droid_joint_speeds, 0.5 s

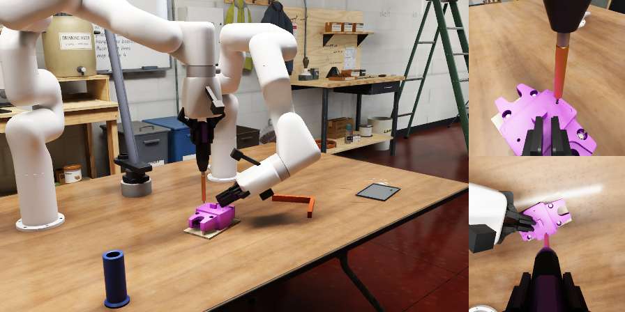R joints 41 -1 6 114 1 68 58, 375 11 253, -2 0 -100, -19 -98 1, 32. L joints 15 28 -3 121 62 76 -150, 415 56 77, -45 -76 -46, -86 51 -1, 8. Camera 1303 -649 472, -75 62 -24, 64 77 -2

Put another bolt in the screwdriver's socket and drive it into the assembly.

[0.00, 0.00, 0.00, 0.02, 0.00, -0.03, 0.00, 1.00, 0.00, 0.00, 0.00, 0.00, 0.00, 0.00, 0.00, 0.90]
